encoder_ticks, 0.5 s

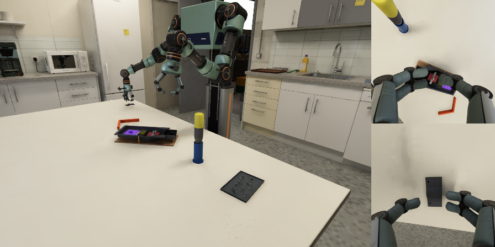R joints 2 47 52 58 -71 53, 339 -610 791, -2 11 -99, 10 -99 -11, 44, tips 0 -31 130, 12 29 130, -12 30 131. L joints 20 7 106 6 -111 158, 542 272 1028, 25 1 -97, 89 -41 22, 18, tips 0 18 129, 12 -17 130, -12 -17 130. Torso joints 834. Base. Camera 1042 1013 1221, -59 -73 -35, -78 63 0
2069,2586,2635,2712,1244,2647,44,0,-31,130,12,29,130,-12,30,131,2277,2122,3252,2111,782,3840,18,0,18,129,12,-17,130,-12,-17,130,834,0,0,2048

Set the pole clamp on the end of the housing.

2089,2569,2591,2705,1267,2616,44,0,-31,130,12,29,130,-12,30,131,2278,2122,3252,2111,782,3840,18,0,19,129,12,-17,130,-12,-17,130,834,0,0,2048
